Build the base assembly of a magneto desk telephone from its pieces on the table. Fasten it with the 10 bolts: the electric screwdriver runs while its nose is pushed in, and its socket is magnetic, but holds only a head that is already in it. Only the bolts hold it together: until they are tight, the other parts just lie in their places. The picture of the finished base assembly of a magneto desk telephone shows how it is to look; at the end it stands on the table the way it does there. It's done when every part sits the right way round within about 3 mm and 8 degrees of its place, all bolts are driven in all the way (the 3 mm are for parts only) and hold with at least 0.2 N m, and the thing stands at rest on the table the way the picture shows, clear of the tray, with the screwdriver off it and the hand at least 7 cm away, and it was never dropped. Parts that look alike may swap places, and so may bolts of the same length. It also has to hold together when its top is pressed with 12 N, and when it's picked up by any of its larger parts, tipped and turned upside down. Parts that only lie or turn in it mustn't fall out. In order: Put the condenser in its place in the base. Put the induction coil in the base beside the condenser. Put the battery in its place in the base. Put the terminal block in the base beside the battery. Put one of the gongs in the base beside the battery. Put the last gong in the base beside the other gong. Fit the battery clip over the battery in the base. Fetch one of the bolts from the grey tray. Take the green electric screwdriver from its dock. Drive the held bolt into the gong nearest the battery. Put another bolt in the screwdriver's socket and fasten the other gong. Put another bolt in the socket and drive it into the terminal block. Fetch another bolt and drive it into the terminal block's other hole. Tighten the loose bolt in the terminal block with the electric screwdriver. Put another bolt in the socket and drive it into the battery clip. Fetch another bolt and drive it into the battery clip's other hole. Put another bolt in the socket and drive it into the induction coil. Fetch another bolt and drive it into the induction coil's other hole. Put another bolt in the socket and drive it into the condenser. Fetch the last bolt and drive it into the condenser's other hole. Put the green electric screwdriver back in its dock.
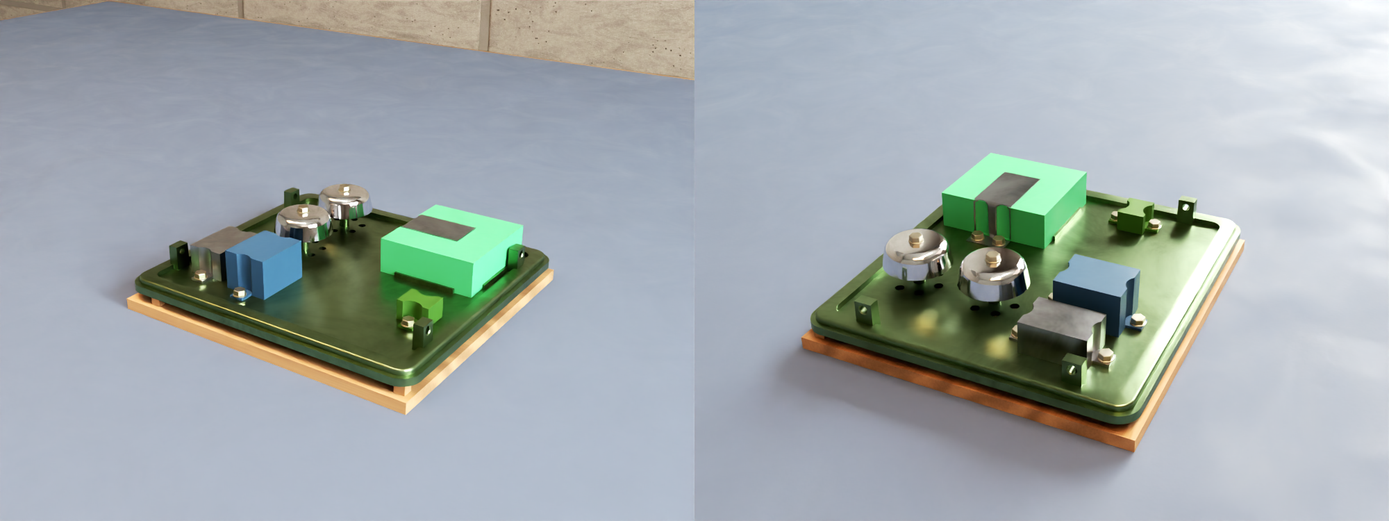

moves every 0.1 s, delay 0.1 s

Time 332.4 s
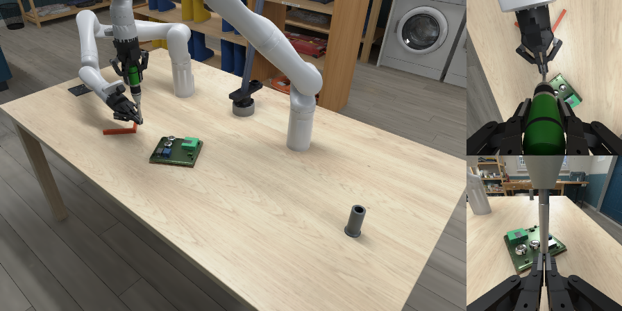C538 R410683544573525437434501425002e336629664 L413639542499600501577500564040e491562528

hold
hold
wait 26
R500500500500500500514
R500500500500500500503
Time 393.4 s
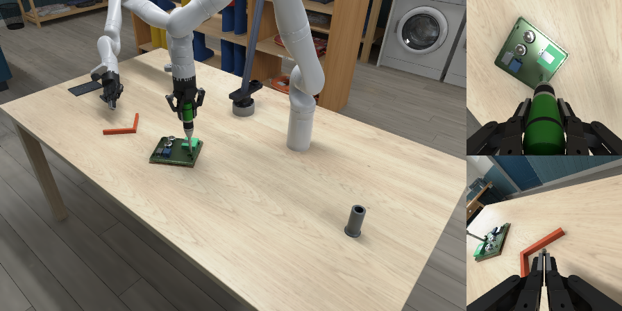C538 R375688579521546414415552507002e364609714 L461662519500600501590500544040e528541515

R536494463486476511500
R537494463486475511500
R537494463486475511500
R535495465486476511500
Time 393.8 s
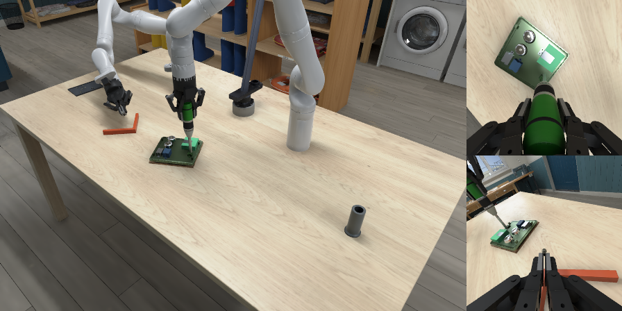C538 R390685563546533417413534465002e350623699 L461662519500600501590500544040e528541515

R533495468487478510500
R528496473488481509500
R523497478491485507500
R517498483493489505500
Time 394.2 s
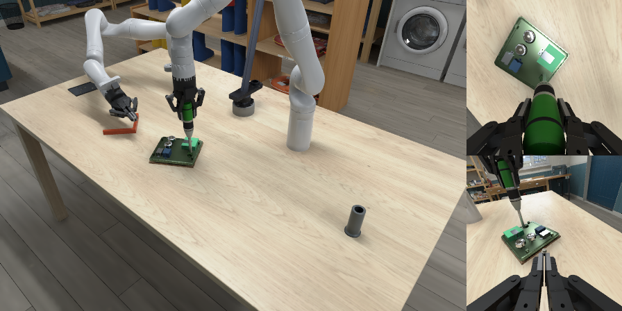C538 R404683549566527430426512434002e340633678 L461662519500600501590500544040e528541515

R511498488495492504500
R507499493497495502500
R503500497499498501500
hold
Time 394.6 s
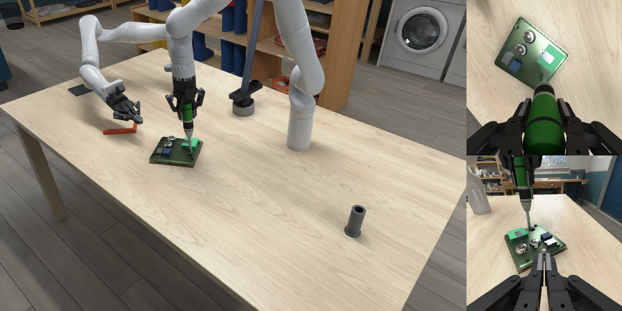C538 R410682544573526437434502425002e337636667 L461662519500600501590500544040e528541515

hold
hold
hold
hold
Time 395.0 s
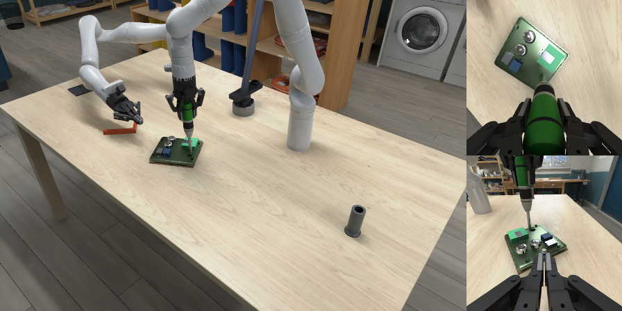C538 R410683544573526437435502424002e337636667 L461662519500600501590500544040e528541515

hold
hold
hold
hold
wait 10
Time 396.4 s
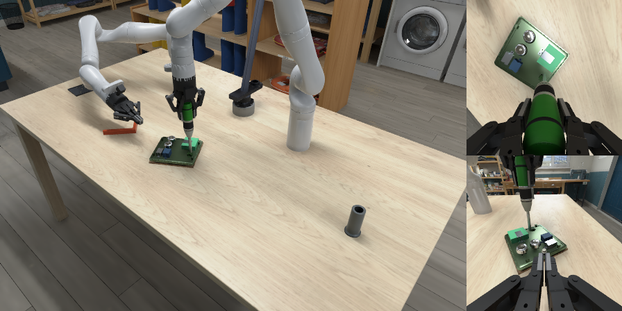C538 R410683544573526437435502424002e337636667 L461662519500600501590500544040e528541515

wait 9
L500499500500498500500
L500498500500496500500
hold
L500497501499499500500
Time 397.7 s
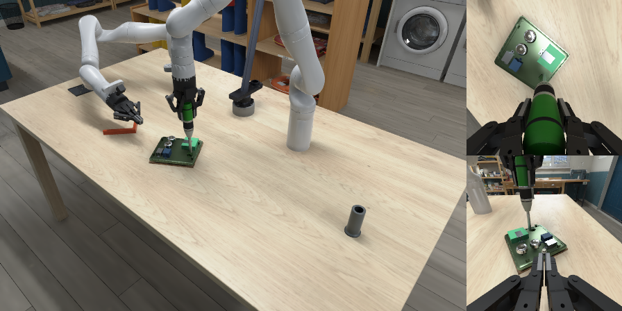C538 R410683544573526437435502424002e337636667 L461662519500600501589500546040e528541515

L500496501
L500495500
L500494499
L500495500
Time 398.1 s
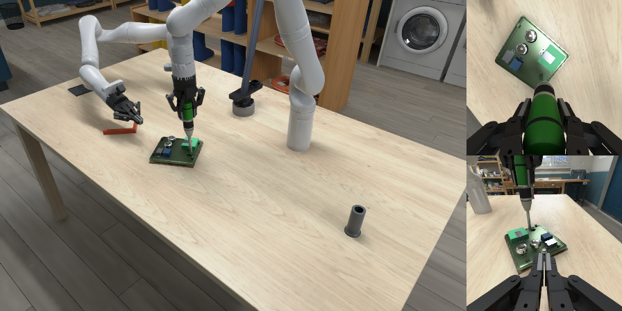C538 R410683544573526437435502424002e337636667 L461662519499600500588501547040e528540516

L500493500
L499490500
L500486500
L500484500
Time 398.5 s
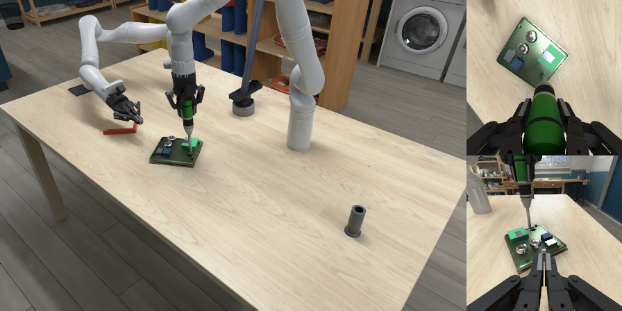C538 R410683544573526437435502424002e337636667 L461659519499600500588501547040e529540516

L500483500
L500485500
L500491500
hold
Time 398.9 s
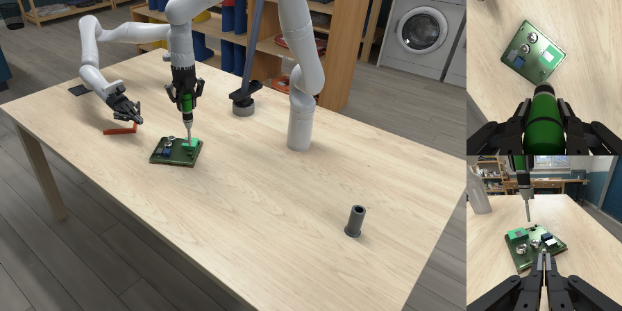C538 R410683544573526437435502424002e337636667 L461653519500600500588500547040e532539517

hold
hold
hold
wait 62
L498497501500499500500
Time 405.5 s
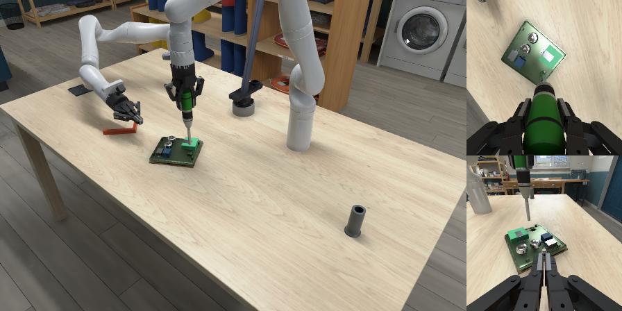C538 R410683544573526437435502424002e337636667 L461652519500600500588500547040e532539517

L492495504500497500500
L484492508500496500500
L477489511500494500500
L470486514500492500500
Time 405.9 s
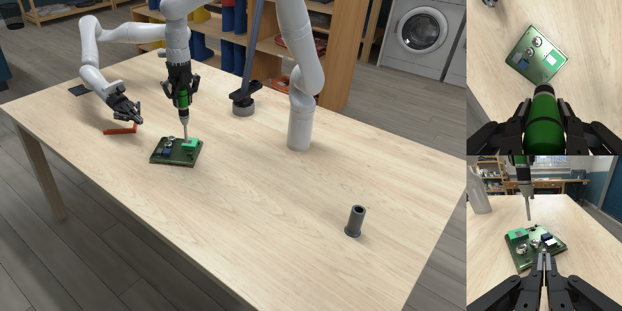C538 R410683544573526437435502424002e337636667 L456650521500600500586500551040e530539517

L465484517500490500500
L461484519500489500500
L459483520500489500500
L460483520500489500500
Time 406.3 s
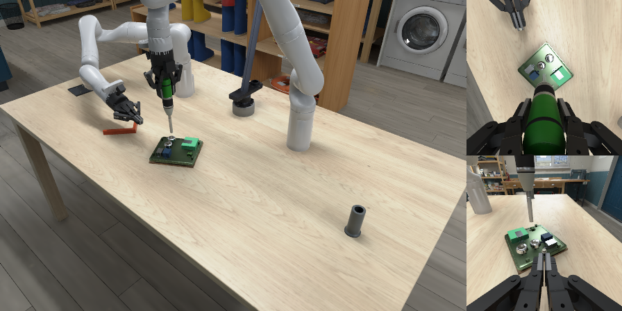C538 R410683544573526437435502424002e337636667 L441643528500600500577500564040e519544519

L461483519500490501500
L463483517500490501500
L466484516500491501500
L469487514500492501500
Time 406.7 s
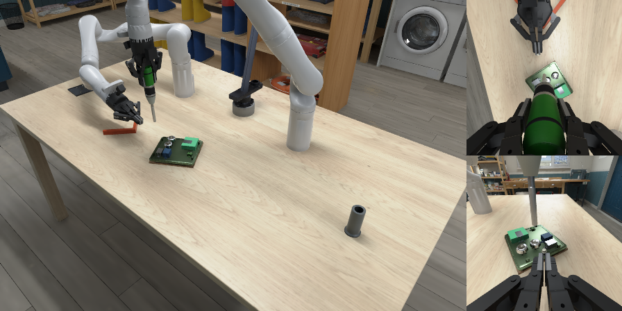C538 R410683544573526437435502424002e337636667 L425637536500600500566500575040e504551524

L472490513500493501500
L477496510500494500500
L483503508500495500500
L490509504
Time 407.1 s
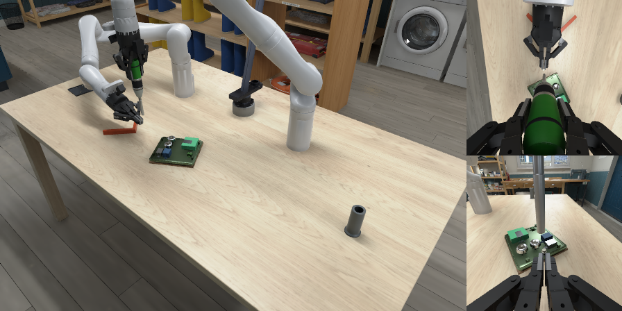C538 R410683544573526437435502424002e337636667 L414634541500600500559500581040e493560529

L495509502500499501500
L499506500
R500499500
hold
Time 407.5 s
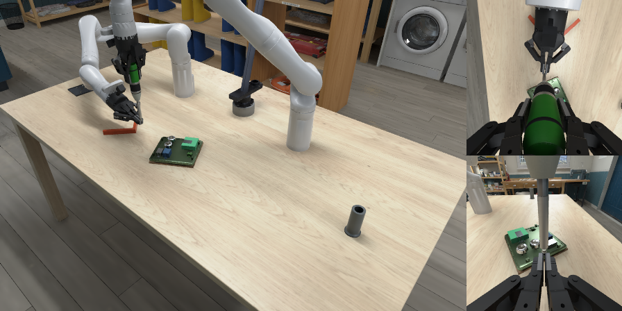C538 R410683544573526437435502424002e337636667 L412638542500600500557500582040e490562530

hold
hold
L500499500
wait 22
L500499500
L500500500
L500501500
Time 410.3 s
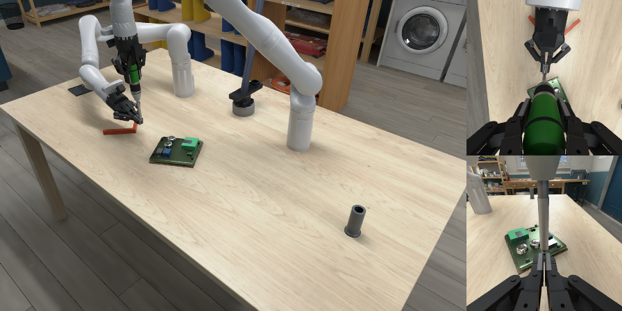C538 R410682544573526437435502424002e337635667 L412638542499600500557500582040e491562530

hold
L500500500
L500500500
L500501500500498500500
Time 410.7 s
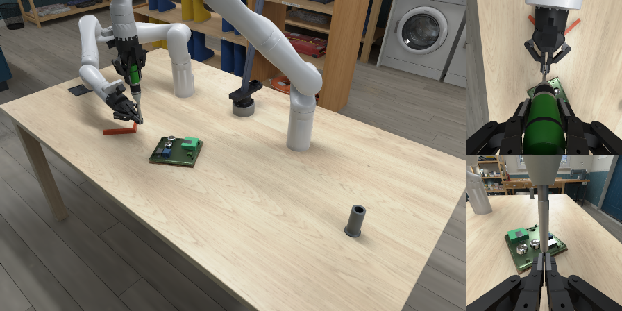C538 R410682544573526437435502424002e337635667 L412638542499600500557500582040e491562530

L500500500500494500500
L500500500500498500500
L500499500500508500500
L500499500500510500500
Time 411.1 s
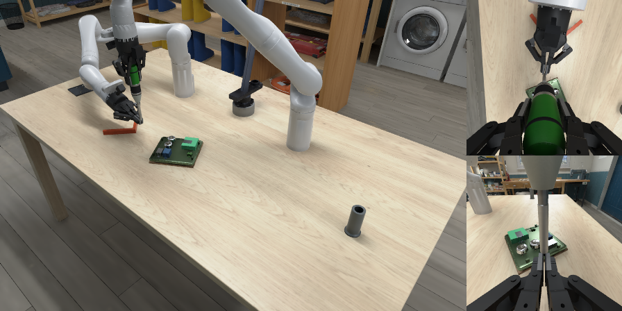C538 R410682544573526437435502424002e337635667 L412639542500600500555500583040e491562530

L500499499500502500500
L500499500500496500500
L500499500500496500500
hold
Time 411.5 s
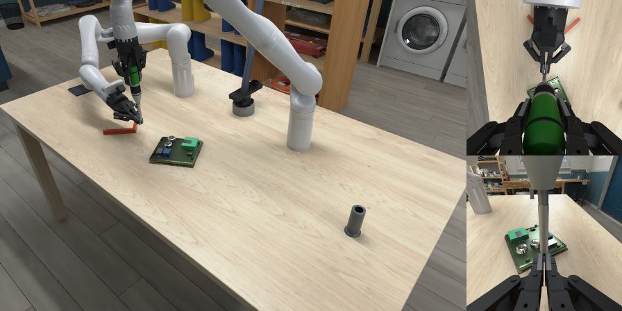C538 R410682544573526437435502424002e337635667 L412639542500600500558500582040e491562529

hold
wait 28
R500500500500500500514
R500500500500500500503
R499500501 L500498500
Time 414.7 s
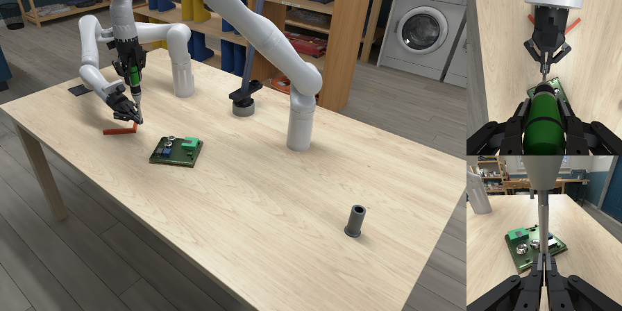C538 R410682544573526437435502424002e337635667 L412639542500600500557500582040e491562530

R494498506 L501493499
R487496512500499501500 L504489498
R480494523500497504500 L512491493
R479494533500494507500 L521499488
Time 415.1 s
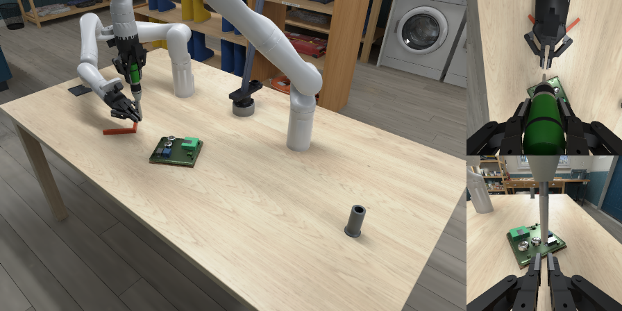C538 R406681547574527438435501424008e337634670 L414637541499600500557500582040e491561529

R478497543501492511500 L528506483
R482499549501488514500 L532507481
R481500552501487516500 L535508479
R480500552501486516500 L537509477
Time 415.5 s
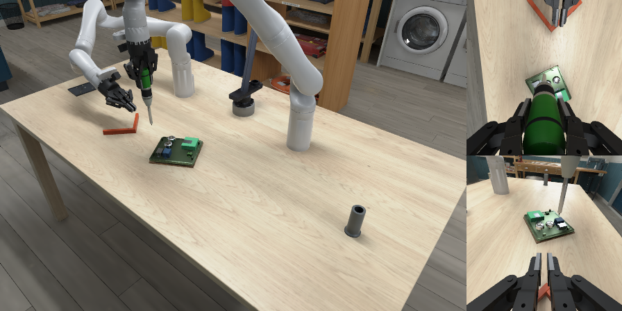C538 R399680563575538446444493417008e341621680 L424639535499600500557500582040e502553525

R477501552501486516500 L539510476
R476502550502485516500 L540510475
R472503549502486516500 L540510475
R470503547502486516500 L538510477
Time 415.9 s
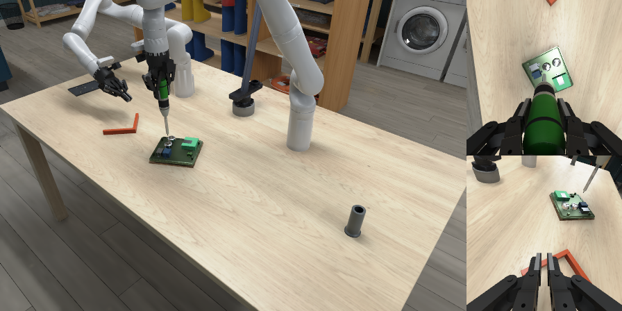C538 R388680587572558463467482407008e348608689 L442645524499600500557500582040e517544520

R468504547502486516500 L535510480
R467504545502485516500 L531512482
R464505543501486516500 L523515486
R462505541501486516500 L516518490
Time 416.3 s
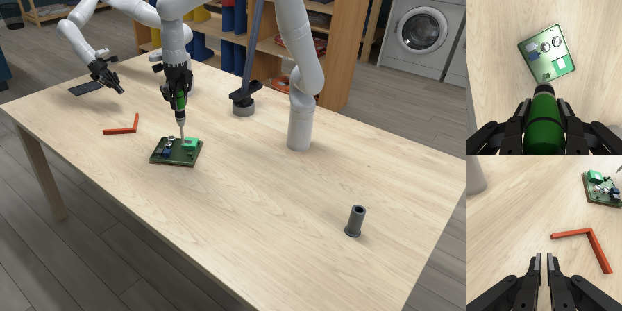C538 R375682607563574477490478403008e354598694 L456650515499600500557500582040e528540519

R460506540502487516500 L508518495
R459506538502487516500 L503517498
R457507537502487516500 L500513500
R456507535501487516500 L500508500
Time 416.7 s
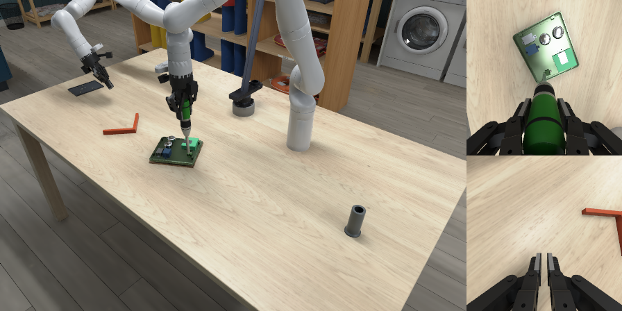C538 R358684624548587488512479403008e359593698 L459658514500600500557500582040e528540517

R454508533501488516500 L500503500
R453509532501488515500
R452508529502488515500 L500499500
R452509529502489515500
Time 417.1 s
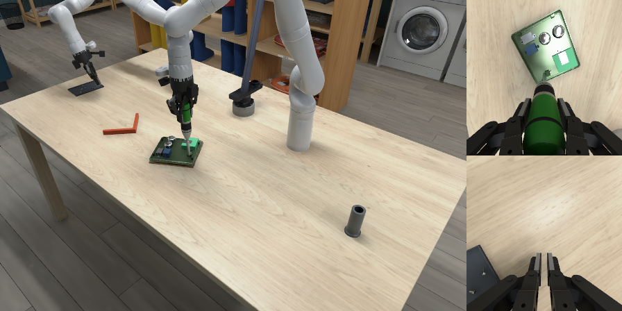C538 R339688638530595495533485407008e362592702 L459660514500600500557500582040e527540517

R451509527501489515500e503506508
R451510527501489514500
R455510524501489513500
R460512521501491512500
